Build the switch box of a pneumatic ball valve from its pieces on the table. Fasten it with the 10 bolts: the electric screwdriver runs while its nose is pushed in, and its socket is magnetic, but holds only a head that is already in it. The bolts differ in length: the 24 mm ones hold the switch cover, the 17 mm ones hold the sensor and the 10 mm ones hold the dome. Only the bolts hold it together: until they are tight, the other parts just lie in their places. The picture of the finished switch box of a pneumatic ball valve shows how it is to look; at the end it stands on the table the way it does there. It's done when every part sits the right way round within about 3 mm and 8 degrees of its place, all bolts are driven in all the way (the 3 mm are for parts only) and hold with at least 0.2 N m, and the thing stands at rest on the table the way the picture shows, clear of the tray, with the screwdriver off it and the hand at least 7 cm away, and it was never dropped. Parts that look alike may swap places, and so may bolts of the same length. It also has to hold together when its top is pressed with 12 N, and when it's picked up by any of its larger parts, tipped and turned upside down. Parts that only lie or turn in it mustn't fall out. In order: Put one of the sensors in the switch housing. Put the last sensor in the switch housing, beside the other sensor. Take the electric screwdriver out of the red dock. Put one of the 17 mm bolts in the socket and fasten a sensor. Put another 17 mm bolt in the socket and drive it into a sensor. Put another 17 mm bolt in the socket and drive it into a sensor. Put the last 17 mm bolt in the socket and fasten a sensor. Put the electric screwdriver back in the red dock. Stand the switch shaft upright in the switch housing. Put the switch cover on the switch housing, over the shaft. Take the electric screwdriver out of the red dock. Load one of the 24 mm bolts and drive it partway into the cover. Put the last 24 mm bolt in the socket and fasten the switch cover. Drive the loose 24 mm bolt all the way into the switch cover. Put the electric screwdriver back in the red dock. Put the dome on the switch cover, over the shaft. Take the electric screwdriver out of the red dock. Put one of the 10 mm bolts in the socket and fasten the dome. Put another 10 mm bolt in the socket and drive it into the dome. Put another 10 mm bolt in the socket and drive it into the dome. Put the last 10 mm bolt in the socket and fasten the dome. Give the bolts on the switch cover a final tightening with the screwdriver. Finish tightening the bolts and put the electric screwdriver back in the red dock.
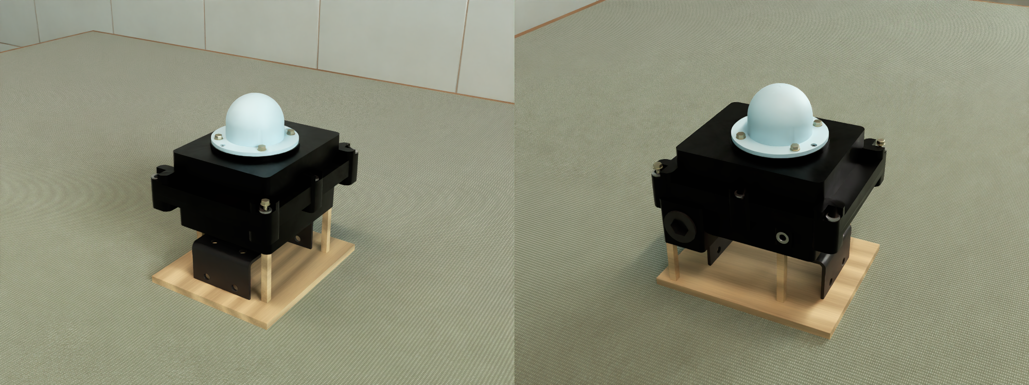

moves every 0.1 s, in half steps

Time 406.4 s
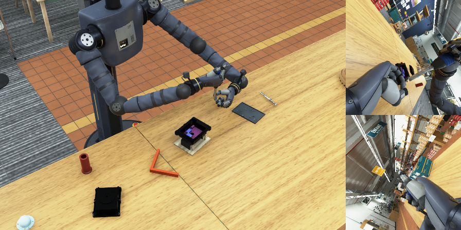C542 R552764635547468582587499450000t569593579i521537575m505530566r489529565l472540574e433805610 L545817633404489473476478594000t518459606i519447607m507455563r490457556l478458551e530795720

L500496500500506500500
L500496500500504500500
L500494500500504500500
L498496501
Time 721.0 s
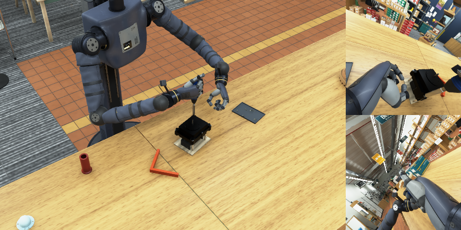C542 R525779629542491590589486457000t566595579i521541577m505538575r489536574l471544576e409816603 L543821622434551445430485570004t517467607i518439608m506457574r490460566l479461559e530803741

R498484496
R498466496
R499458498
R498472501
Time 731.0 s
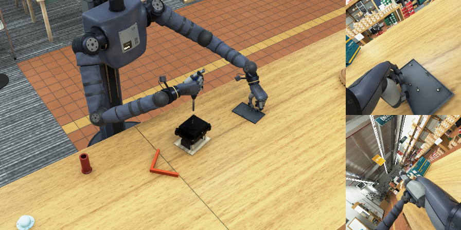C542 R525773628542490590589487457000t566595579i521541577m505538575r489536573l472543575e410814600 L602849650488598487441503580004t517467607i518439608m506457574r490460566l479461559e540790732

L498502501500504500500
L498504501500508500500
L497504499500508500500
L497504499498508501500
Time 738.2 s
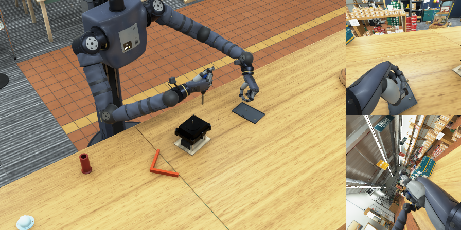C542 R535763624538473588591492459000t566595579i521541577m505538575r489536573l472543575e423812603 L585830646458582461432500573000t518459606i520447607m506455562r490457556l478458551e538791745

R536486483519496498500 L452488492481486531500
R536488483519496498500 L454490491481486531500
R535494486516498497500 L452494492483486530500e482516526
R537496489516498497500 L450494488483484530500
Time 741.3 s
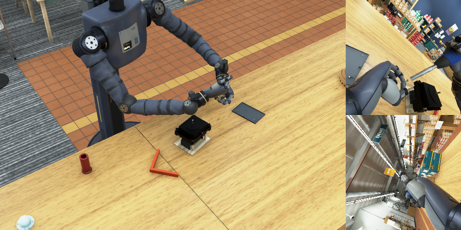C542 R553765620531447579593498462000t566595579i521540577m505538575r489536573l472543575e442809616 L552818629441526423419476554000t518459606i520447607m506455562r490457556l478458551e526804752

L499488498
hold
Lt501497498
hold
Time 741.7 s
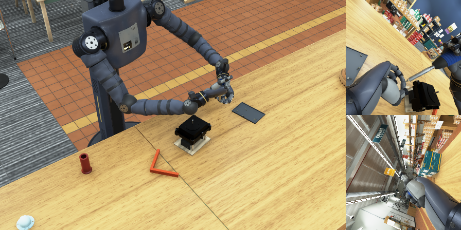C542 R553765620531447579593498462000t566595579i521540577m505538575r489536573l472543575e442809616 L552817628440526424420476555000t518459606i520447607m506455562r490457556l478458551e527804751

hold
hold
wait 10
L499498498499502503500
L499496498499504503500
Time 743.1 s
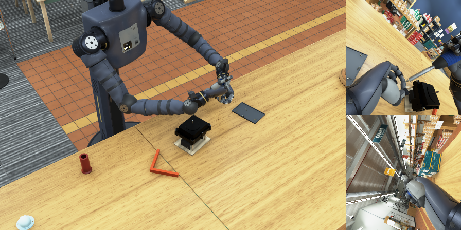C542 R553765620531447579593498462000t566595579i521540577m505538575r489536573l472543575e442809616 L552817628440525424420476555000t518460606i520447607m506455562r490457556l478458551e527804751

L499494498
hold
hold
L498498501
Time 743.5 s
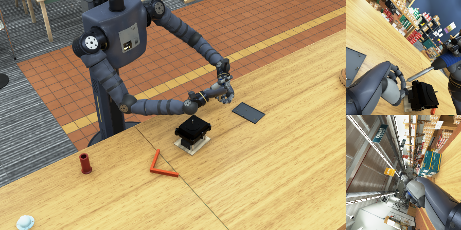C542 R553765620531447579593498462000t566595579i521540577m505538575r489536573l472543575e442809616 L552817628439525425421476556000t519460606i520447607m506455562r490457556l478458551e527804751

hold
hold
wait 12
L497498499
L497498499501504502500
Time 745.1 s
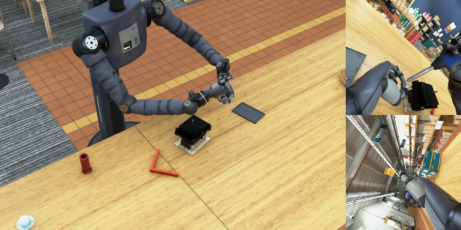C542 R553765620531447579593498462000t566595579i521540577m505538575r489536573l472543575e442809616 L552817628439525425421476556000t519460606i520447607m506455562r490457556l478458551e527804751

L499496498503510505500
L502498499502516508500
L502498499500518509500
L500500500502518508500
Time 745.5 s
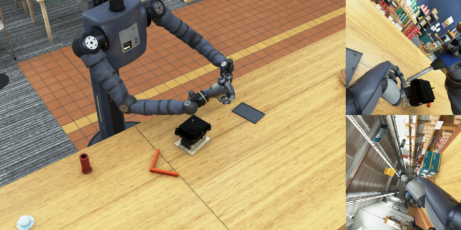C542 R553765620531448579593498462000t566595579i521540577m505538575r489535573l472543575e442809616 L551816628430522432429471564000t519460606i520447607m506455562r490457556l478458551e528803747

L500500500502518508500
L500500500502520508500
L500500500502520510500
L500500500501518511500
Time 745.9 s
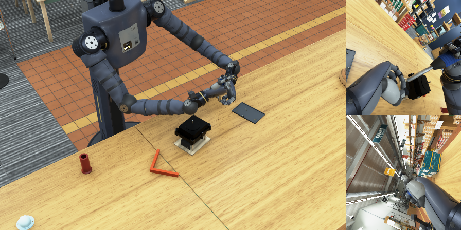C542 R553765620531447579593499462000t566595579i521540577m505537575r489535573l472543575e442809616 L551816628420518443441466573000t519460606i520447607m506455562r490457556l478458551e530803740

L500498500500518509500
L499498498501516506500
hold
hold
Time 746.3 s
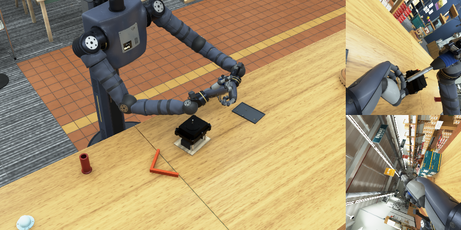C542 R553764620531447579593499462000t566595579i521540577m505537575r489535573l472543575e442809616 L551816628413513452451463578000t519460606i520447607m506455562r490457556l478458551e532801735

L498498501500500500500
hold
hold
L500502500
L501504502t500497499
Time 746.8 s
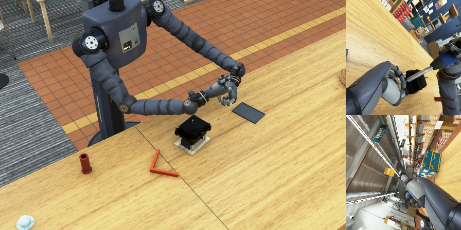C542 R553764620531447579593499462000t566595579i521540577m505537575r489535573l472543575e442809616 L551816629413513452451463579000t519460606i520447607m506455562r490457556l478458551e532801735

L499506503t500498499
L497508504i500503498
Lm500500501
L499502503r500501501l500501500
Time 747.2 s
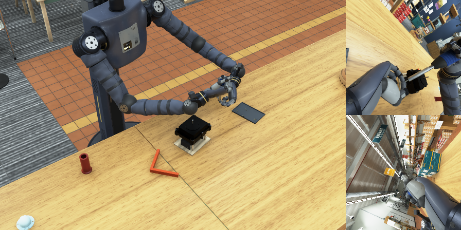C542 R553765620531447579593499462000t566595579i521540577m505537575r489535573l472543575e442809616 L551817629413513452451463579000t519460606i519447607m506455563r490457556l478458551e531802735

hold
hold
L500500500l501500501
Lm500500501
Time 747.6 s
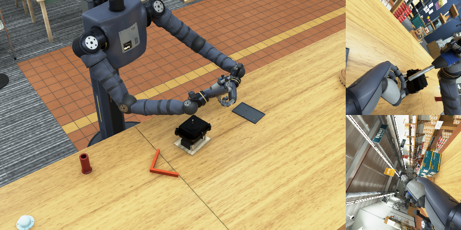C542 R553765620531447579593499462000t566595579i521540577m505537575r489535573l472543575e442809616 L551817629413513452451463578000t519460606i519447607m506455563r490458557l478459551e531802735

hold
hold
hold
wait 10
Lt500499500i500501499
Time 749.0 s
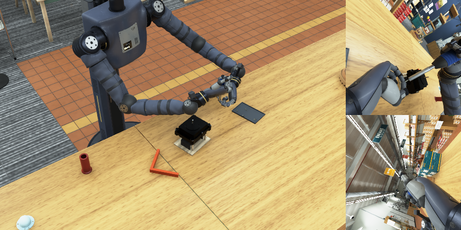C542 R553765620531447579593499462000t566595579i521540577m505537575r489535573l472543575e442809616 L551817629413513452451463578000t519460606i519447607m506455564r490458557l478459552e531802735

L498500501t500501500i500499500
Lt500502500i500498500
Lt500504500i500497500
L500500500t500505500i499496500
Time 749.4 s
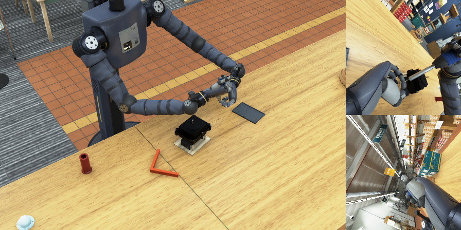C542 R553765620531447579593499462000t566595579i521540577m505537575r489535573l472543575e442809616 L551818629413513452451463578000t519462606i519445607m506455564r490458557l478459552e531802735

Li499495500m500501501r500501501l500501501
Lt499503500m500501505r500502503l500502503
Re496498491 Lt499502501m500501507r500502507
L510500506i500499501m500501507l501501506
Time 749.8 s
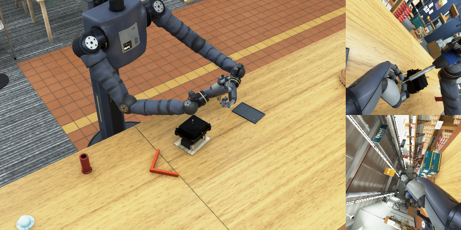C542 R553765620531447579593499462000t566595579i521540577m505537575r489535573l472543575e442809615 L551818629413513452451463578003t518466606i518440607m506456568r490460560l478460554e531802735

L524502513m500500502
R496486495496502502500e491492476 L532502516m500500502r500500502
R490468487495504503500 L531504514500502496500m500500502r500500502
R471458467486510504500 L510496498498504486500m500500502l500500501
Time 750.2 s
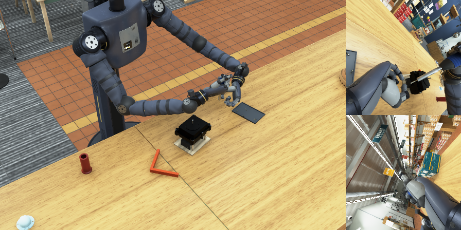C542 R553762619533449579592499461000t566595579i521540577m505537575r489535573l472543575e440808611 L557818632413514452451463579004t518467607i518439608m506457572r490460565l479461559e533800734

R452456445479516508500e443484421 L486488480498506477500m500500502
R441466431475520507500 L471484472497508470500
R436482426473522508500 L467484472496510469500
R439494427473524508500 L467486473496510469500e507492497
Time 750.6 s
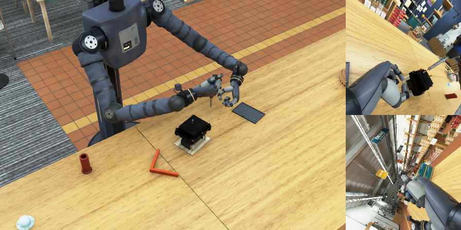C542 R542756605547466581586496448000t566595579i521540577m505537575r489535573l472543575e426804594 L553816627415531457449475583004t518467607i518439608m506457574r490460566l479461560e533799732

R442504428473522508500 L467484476494510469500
R441518431473522508500r499501494 L466484479494510469500
R440530433473522508500 L466482479496510469500
R454542449481516507500 L467484478496510469500
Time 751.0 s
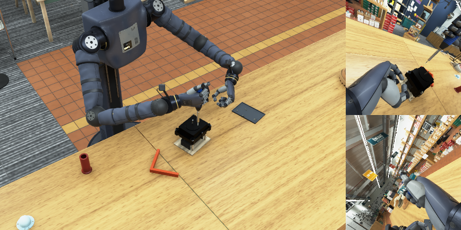C542 R529760589563485576576489436000t566595579i521540577m505537575r489535573l472543575e408800584 L546814622421549462452490587004t518467607i518439608m506457574r490460566l479461560e535798732

R475550470488508503500 L469486477496508473500
R493550490494504501500 L475490481497506479500
R502542499 L485492487498504486500
R501526502 L490494494498502492500
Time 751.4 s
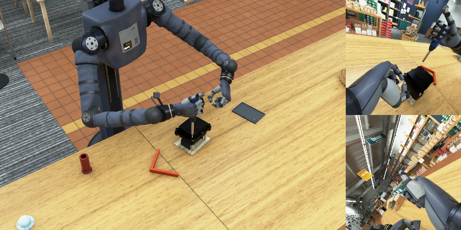C542 R526771585566490574573487433000t566595579i521540577m505537575r488535573l472543575e404805589 L541812618429561465455499589004t518467607i518439608m506457574r490460566l479461560e535797730

hold
R498498501499500503500
R500498500
hold
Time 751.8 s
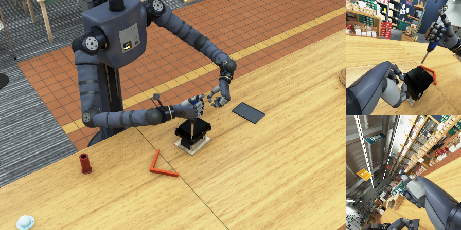C542 R526772585566490574573487433000t566595579i521540577m505537575r488535573l472543575e404805589 L540812617429562465456500590004t518467607i518439608m506457574r490460566l479461560e535797730

hold
hold
hold
hold
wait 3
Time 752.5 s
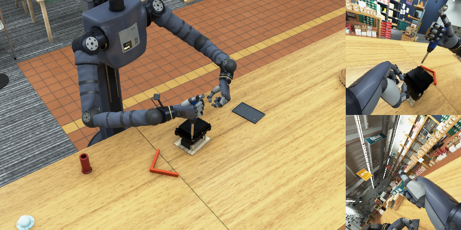C542 R526772585566490574573487433000t566595579i521540577m505537575r488535573l472543575e404805589 L540812617429561465455500590004t518467607i518439608m506457574r490460566l479461560e535797730

hold
hold
hold
hold
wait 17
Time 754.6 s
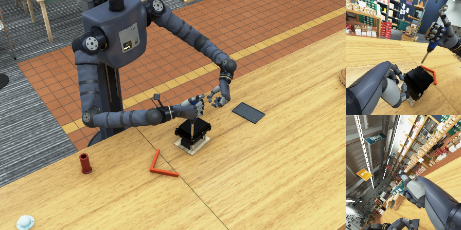C542 R526772585566490574573487433000t566595579i521540577m505537575r488535573l472543575e404805589 L540812617429561465455500590004t518467607i518439608m506457574r490460566l479461560e535797730

R503502501
R506506504
R504506505
hold
